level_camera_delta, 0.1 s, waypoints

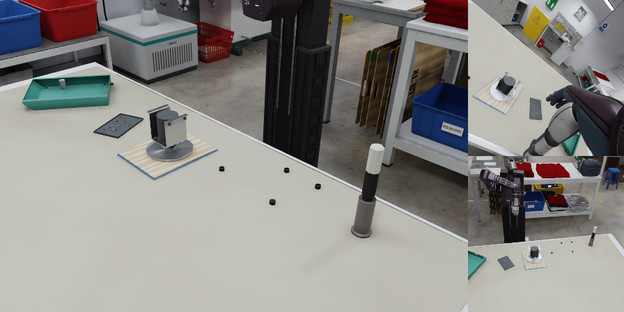R -105 333 1443, 0 100 0, -82 0 -57, 81, tips 13 -10 103, 18 89 104, 3 89 105, -11 90 102, -24 88 86. Base. Camera 705, 0 51 86, 100 -1 0

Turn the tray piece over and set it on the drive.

R499500500500500500500 B527381557
